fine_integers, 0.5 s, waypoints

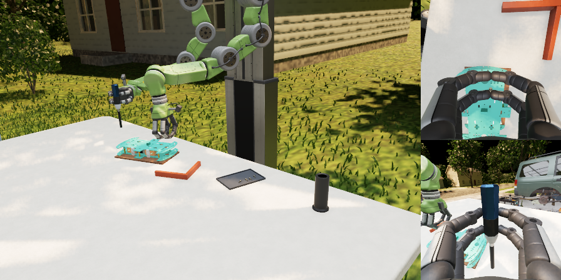R 520 -248 222, 76 65 1, 65 -76 -2, 21, tips 19 -19 145, 18 18 145, -18 19 145, -18 -18 144. L 493 82 91, -4 10 -99, 92 39 0, 0, tips 19 6 129, 18 -6 129, -18 -7 129, -18 7 129. Base. Camera 1262 1208 550, -63 -70 -33, -73 68 -5
52003,-24765,22152,-17948,-6476,-18019,2093,1850,-1858,14497,1842,1835,14459,-1842,1860,14465,-1842,-1829,14447,49285,8225,9055,-16820,-25424,-898,0,1856,621,12949,1842,-620,12890,-1842,-702,12923,-1842,661,12925,0,0,0

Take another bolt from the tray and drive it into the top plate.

52009,-24666,22175,-17946,-6502,-17979,641,1869,643,13206,1742,-1664,12561,-1942,-1739,12368,-1942,1772,12447,49285,8225,6255,-16819,-25425,-899,0,1855,390,12817,1842,-387,12741,-1842,-383,12664,-1842,421,12701,-6,-10,0
